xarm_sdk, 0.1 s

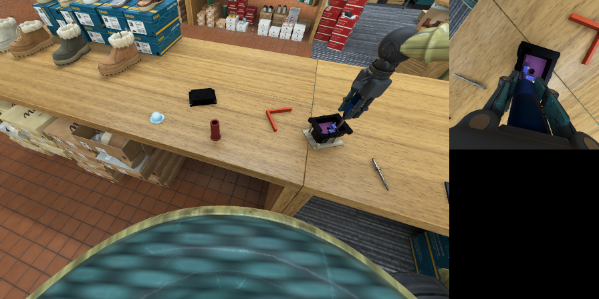R 669 -430 183, 1 1 -100, 97 24 2, 31. Base. Camera 122 4 653, 59 3 -81, 6 -100 0
arm.set_servo_cartesian([668.8, -430.2, 183.5, 179.1, -0.5, 103.9])
arm.set_gripper_position(238)
base.move(0.0, 0.0, 0.0)

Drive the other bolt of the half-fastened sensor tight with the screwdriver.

arm.set_servo_cartesian([668.9, -430.8, 177.8, 179.0, -0.6, 103.9])
arm.set_gripper_position(0)
